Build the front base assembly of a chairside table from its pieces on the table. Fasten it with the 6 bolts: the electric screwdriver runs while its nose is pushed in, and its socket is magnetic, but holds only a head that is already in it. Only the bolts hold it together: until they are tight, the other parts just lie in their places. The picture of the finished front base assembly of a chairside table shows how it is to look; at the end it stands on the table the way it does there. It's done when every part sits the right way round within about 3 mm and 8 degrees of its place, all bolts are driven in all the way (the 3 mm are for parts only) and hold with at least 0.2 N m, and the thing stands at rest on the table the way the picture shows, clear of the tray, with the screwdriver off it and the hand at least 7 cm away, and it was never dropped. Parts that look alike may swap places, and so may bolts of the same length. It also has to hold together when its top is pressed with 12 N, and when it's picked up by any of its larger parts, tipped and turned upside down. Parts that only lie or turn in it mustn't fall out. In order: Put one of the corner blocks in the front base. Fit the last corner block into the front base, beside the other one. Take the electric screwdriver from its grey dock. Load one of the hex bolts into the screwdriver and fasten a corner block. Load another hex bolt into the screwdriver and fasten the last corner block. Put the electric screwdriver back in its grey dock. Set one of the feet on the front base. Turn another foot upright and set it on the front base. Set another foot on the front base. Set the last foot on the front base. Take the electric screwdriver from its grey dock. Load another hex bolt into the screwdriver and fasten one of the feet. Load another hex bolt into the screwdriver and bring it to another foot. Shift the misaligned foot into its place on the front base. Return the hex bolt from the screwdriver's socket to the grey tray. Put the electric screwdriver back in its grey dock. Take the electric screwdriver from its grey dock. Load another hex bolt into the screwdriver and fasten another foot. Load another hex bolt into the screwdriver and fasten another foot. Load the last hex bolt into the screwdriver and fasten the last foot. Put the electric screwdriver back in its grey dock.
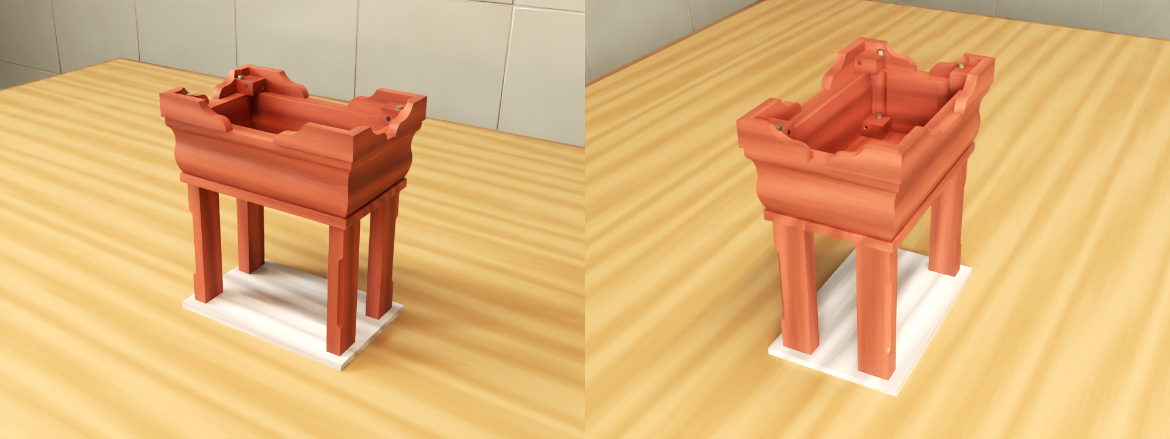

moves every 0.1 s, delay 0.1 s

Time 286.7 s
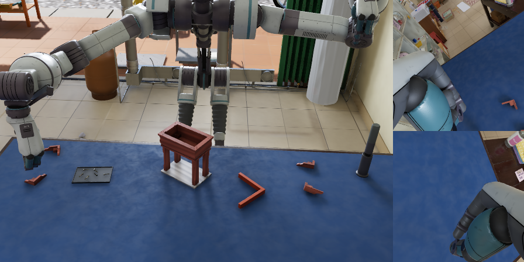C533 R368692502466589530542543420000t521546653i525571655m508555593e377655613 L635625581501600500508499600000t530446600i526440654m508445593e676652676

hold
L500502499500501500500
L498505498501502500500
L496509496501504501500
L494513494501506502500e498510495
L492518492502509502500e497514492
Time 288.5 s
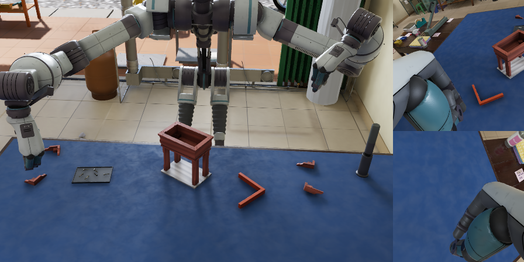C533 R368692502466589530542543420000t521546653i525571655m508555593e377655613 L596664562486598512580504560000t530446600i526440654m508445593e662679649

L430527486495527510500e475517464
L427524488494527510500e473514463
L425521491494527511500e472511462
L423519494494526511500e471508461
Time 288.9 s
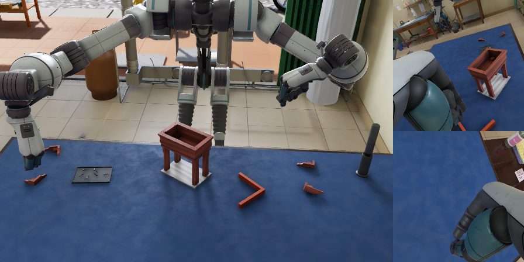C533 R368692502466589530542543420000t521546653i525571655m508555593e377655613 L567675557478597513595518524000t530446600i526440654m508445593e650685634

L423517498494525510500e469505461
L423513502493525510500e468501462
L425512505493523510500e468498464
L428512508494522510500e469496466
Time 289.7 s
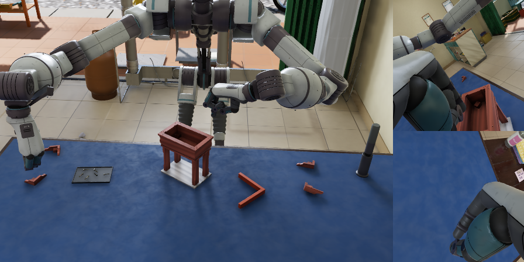C533 R368692502466589530542543420000t521546653i525571655m508555593e377655613 L507686561464592517582539458000t530446600i526440654m508445593e624681605

L452510514495514505500e474488477
L457509514496512505500e476487480
L463509513497511504500e479488483
L470509512497509503500e481489485
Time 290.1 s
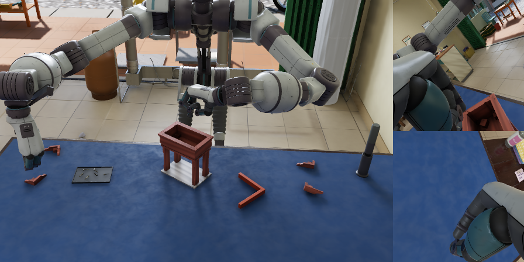C533 R368692502466589530542543420000t521546653i525571655m508555593e377655613 L488690568462590519569542441000t530446600i526440654m508445593e614676596

L474508510497508503500e484490487
L479506509498506503500e487491490
L484505508498505502500e489493492
L489503505498504501500
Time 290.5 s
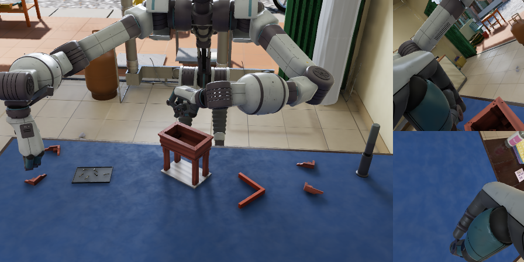C533 R368692502466589531542543420000t521546653i525571655m508555593e377655613 L478693572461590520561542432000t530446600i526440654m508445593e608673592

L493503503e495497497
hold
L500500500
hold
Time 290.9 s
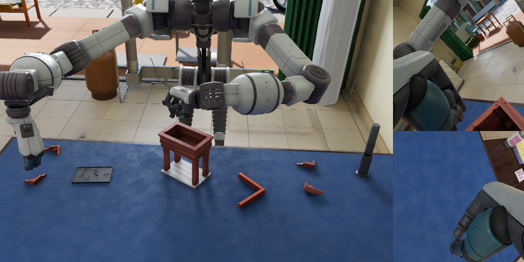C533 R368692502466589530542543420000t521546653i525571655m508555593e377655613 L475694573461590520558541430000t530446600i526440654m508445593e606672591

hold
hold
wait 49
L500501500
L499511501
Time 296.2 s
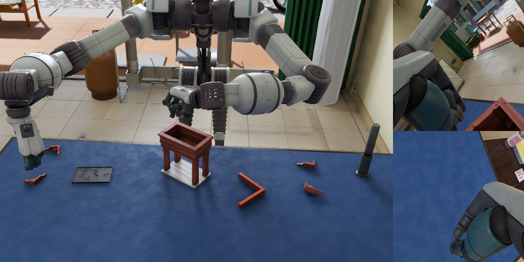C533 R368692502466589530542543420000t521546653i525571655m508555593e377655613 L476694573461590520559541430000t530446600i526440654m508445593e606672591

L498523502
L497533502501500501500e498515504
L498535500
L499535500
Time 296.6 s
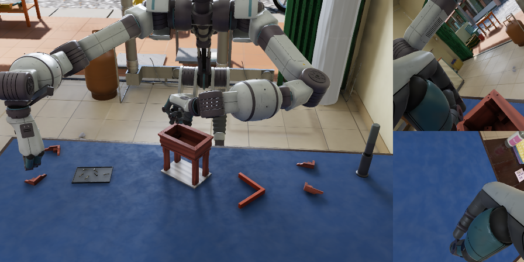C533 R368692502466589530542543420000t521546653i525571655m508555593e377655613 L475705574460589521558542430000t530446600i526440654m508445593e606677593

L499533500
L499526500500500500500e498511503
L499520500
L499511500
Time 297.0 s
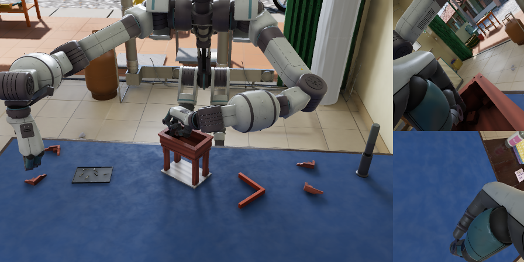C533 R368692502466589530542543420000t521546653i525571655m508555593e377655613 L474716574460589521558543431000t530446600i526440654m508445593e605683594

L500505501
hold
hold
hold
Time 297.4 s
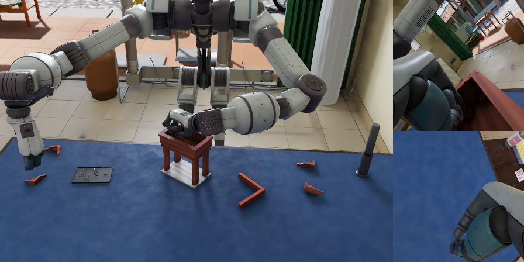C533 R368692502466589530542543420000t521546653i525571655m508555593e377655613 L474717574460589521558542430000t530446600i526440654m508445593e605683594

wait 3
L500501500
L500502500
L500503500
L500503500
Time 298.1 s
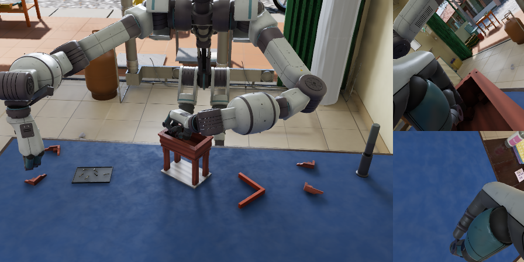C533 R368692502466589530542543420000t521546653i525571655m508555593e377655613 L474718574460589521558542430000t530446600i526440654m508445593e605684595

hold
hold
L499501500
hold
L500502500
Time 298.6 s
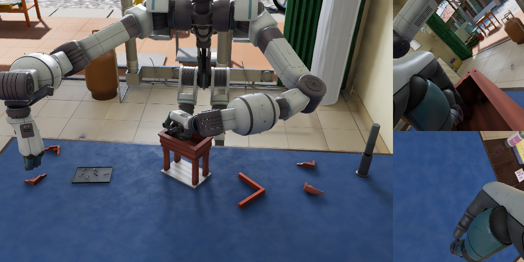C533 R368692502466589530542543420000t521546653i525571655m508555593e377655613 L474719574460589521558542430000t530446600i526440654m508445593e605684595

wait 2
L500501500i500502499
L501502500
L500500500
Li500501500
Li500503499
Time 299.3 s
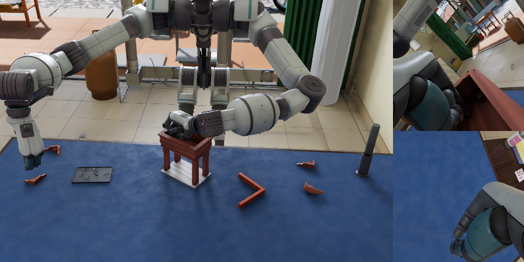C533 R368692503466589530542543420000t521546653i525571655m508555593e377655613 L474719574460589521558542430000t530446600i526440653m508445593e605684595

hold
hold
Li501500500
Li500499500
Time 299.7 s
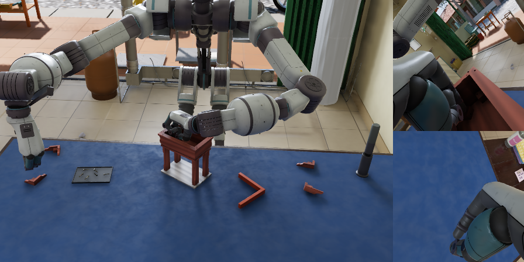C533 R368692503466589530542543420000t521546653i525571655m508555593e377655613 L474719574460589521558542430000t530446600i526442653m508445593e605684595

hold
Li499498501
Li499497501
Li500498500
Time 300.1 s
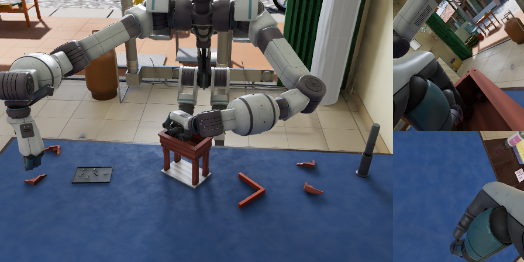C533 R368692502466589530542543420000t521546653i525571655m508555593e377655613 L474719574460589521558542430000t530446600i526439654m508445593e605684595

Li500503499
Li500501500
hold
Li500501500
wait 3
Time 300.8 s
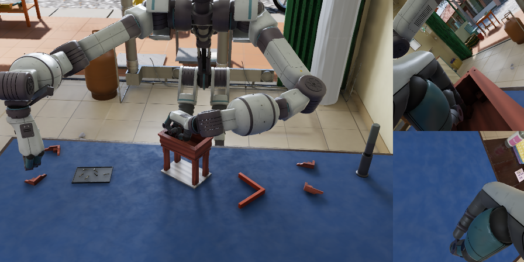C533 R368692502466589530542543420000t521546653i525571655m508555593e377655613 L474719574460589521558542430000t530446600i526440654m508445593e605684595

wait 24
L501500500502498500500
L501499499504494501500
L501500499505491501500
L502500499506490501500
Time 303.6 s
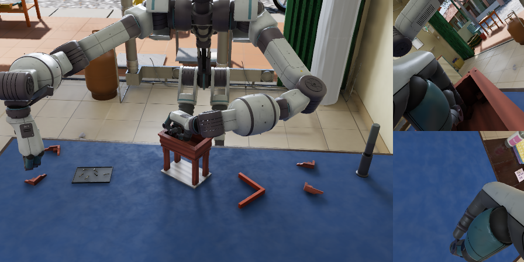C533 R368692502466589530542543420000t521546653i525571655m508555593e377655613 L474719574458588522561545435000t530446600i526441654m508445593e607686596

L502500500506491501500
L501500500506491502500
L500501500506490502500
L501502500507490502500
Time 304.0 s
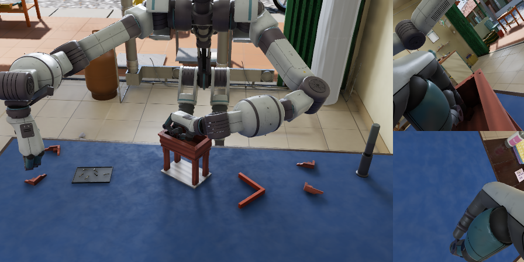C533 R368692502466589530542543420000t521546653i525571655m508555593e377655613 L475719574454586524568551448000t530446600i526441654m508445593e611689600

L501501499507491502500e511505509
L502501499507491502500
L501501500505493502500
hold
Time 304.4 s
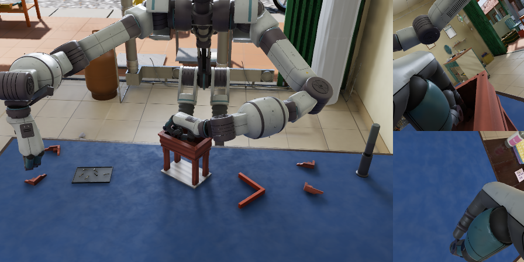C533 R368692502466589530542543420000t521546653i525571655m508555593e377655613 L475719573449582525573557462000t530446600i526441654m508445593e616691604

L500500500
L500501499
L500502499
hold
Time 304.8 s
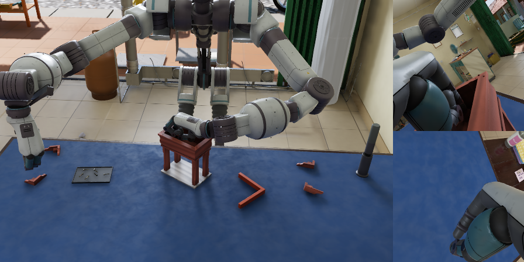C533 R368692502466589530542543420000t521546653i525571655m508555593e377655613 L475719573448582525573558464000t530446600i526441654m508445593e616691604

hold
hold
Li500499500
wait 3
Li500498501
hold
hold
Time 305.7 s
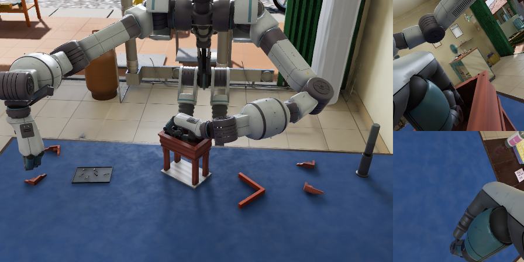C533 R368692502466589530542543420000t521546653i525571655m508555593e377655613 L475720573448582525573558464000t529446600i526440654m508445593e616691604

Li499500500
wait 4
Li500501500
hold
Li500501499
Li500502499
Li500503499
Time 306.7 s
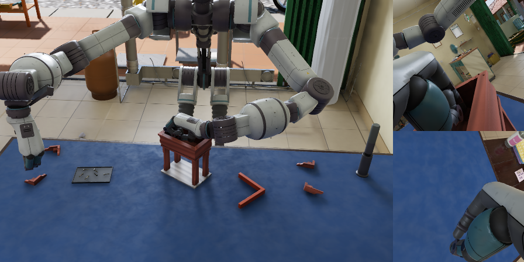C533 R368692502466589530542543420000t521546653i525571655m508555593e377655613 L475720573448582525573558464000t530446600i526440653m508445593e616691604

Li500502500
hold
Li500501500
Li500501500
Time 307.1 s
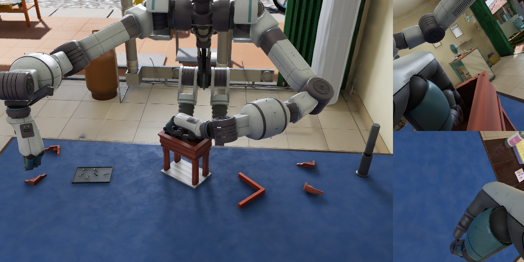C533 R368692502466589530542543420000t521546653i525571655m508555593e377655613 L475719573448582525573558464000t530446600i526441653m508445593e616691604

hold
Li500501500
hold
Li499500500
hold
hold
Li500501500
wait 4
Li500501500
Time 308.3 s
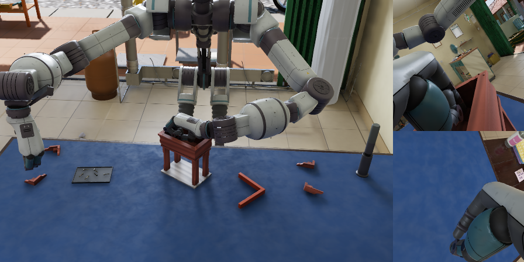C533 R368692502466589530542543420000t521546653i525571655m508555593e377655613 L475720573448582525573558464000t530446600i526440654m508445593e616691604

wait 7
L500501500
L501501500
hold
L503501499500499500500
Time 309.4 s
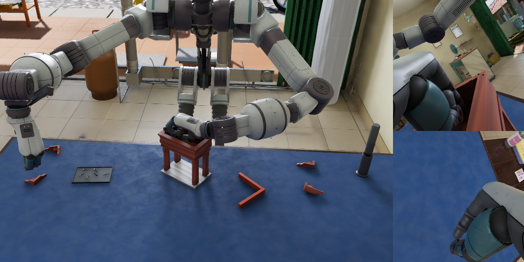C533 R368692502466589530542543420000t521546653i525571655m508555593e377655613 L475720573448582525573558464000t530446600i526440654m508445593e616691604

L504501498
L506501497500499500500
L506502496500498500500
L506502496
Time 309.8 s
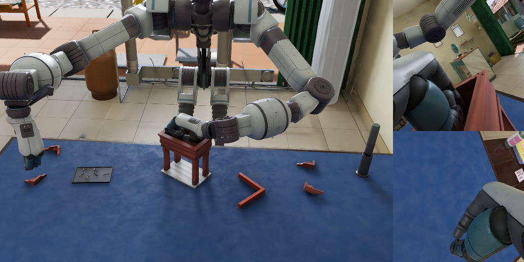C533 R368692503466589530542543420000t521546653i525571655m508555593e377655613 L477720573448582525574558465000t530446600i526440654m508445593e617691605

L506501497500498499500
L506500497499499498500
L506500497499499497500
L505501497498498497500i500502499
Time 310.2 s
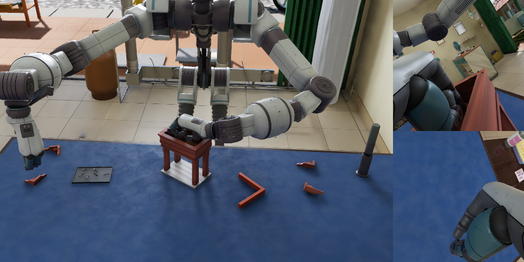C533 R368692503466589530542543420000t521546653i525571655m508555593e377655613 L479720571449583523575556466000t530446600i526440654m508445593e619690606

L504501497498496496500e508489499
L504500497498495496500
L505499497498494495500i499500500
L505499497498494495500i500499500
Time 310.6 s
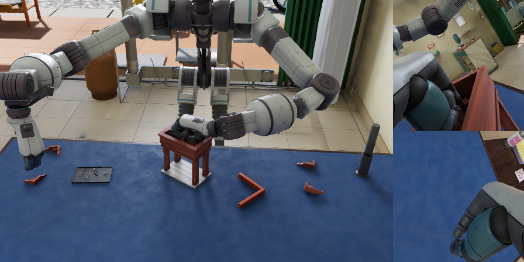C533 R368692503466589530542543420000t521546653i525571655m508555593e377655613 L481720570452586518580551469000t529446600i526441653m508445593e623686606

L506498497498493494500
L506499497498494494500
L505499498499495495500i500498501
L505499497499496496500
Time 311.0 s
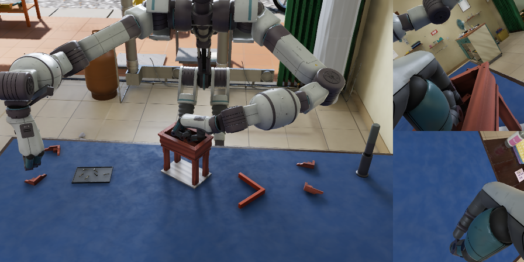C533 R368692502466589530542543420000t521546653i525571655m508555593e377655613 L484720568458590512587544475000t529446600i526441653m508445593e626680606

L504500497499496496500i500499500
L504500497499498497500t500499500
hold
L501499499
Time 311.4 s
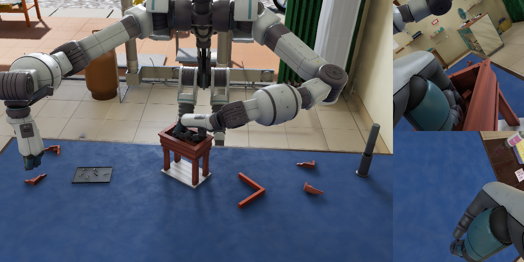C533 R368692503466589530542543420000t521546653i525571655m508555593e377655613 L485720567462592509590539479000t530446600i526440654m508445593e627678605

L500498500500500500500e501495499
L500495500
L501493500
L501489500
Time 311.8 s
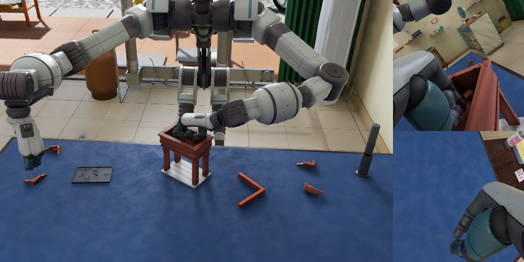C533 R368692502466589530542543420000t521546653i525571655m508555593e377655613 L485718567462592509590539479000t529446600i526441654m508445593e628676605

L500483499
L499477499498505497500
L499473501495513492500e485476481
L498473501493520489500
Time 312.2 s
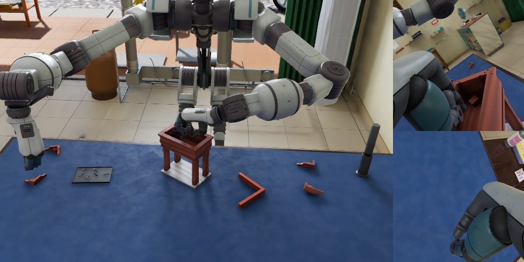C533 R368692502466589530542543420000t521546653i525571655m508555593e377655613 L486711567465593508590536474000t529446600i526441653m508445593e626671602

L497476500493523487500
L498479499494525487500e464472471
L499479499494525487500
L500479500495523489500
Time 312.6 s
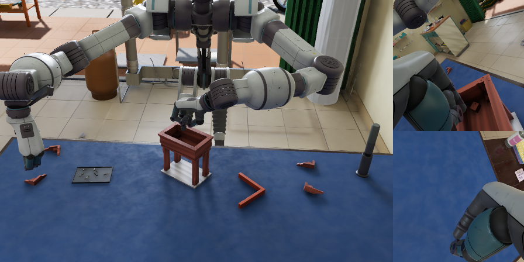C533 R368692502466589531542543420000t521546653i525571655m508555593e377655613 L486702567483598507581518444000t529446600i526441653m508445593e613660591

L500481500497519491500
L501487500499513494500
L500494500
hold
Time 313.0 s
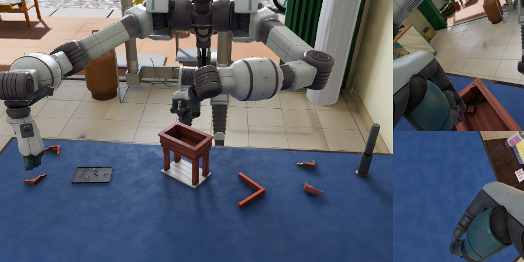C533 R368692503466589530542543420000t521546653i525571655m508555593e377655613 L487695567494600506567508426000t529446600i526441653m508445593e604655586

hold
hold
L500500500
hold
hold
